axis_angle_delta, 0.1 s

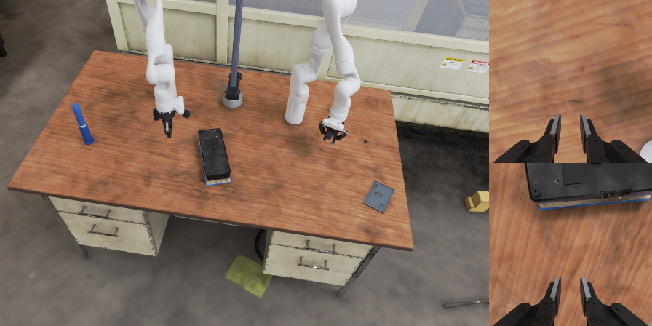R 401 -220 912, 0 0 -100, 97 25 0, 26. L 261 494 858, 0 0 -100, -32 -95 0, 26. Camera 1488 197 2151, -62 -4 -79, -14 99 5

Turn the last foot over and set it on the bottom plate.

right position: 0.0 0.0 0.0
left position: -2.7 4.7 -0.9; rotation: 0.04 0.00 1.00 5.5
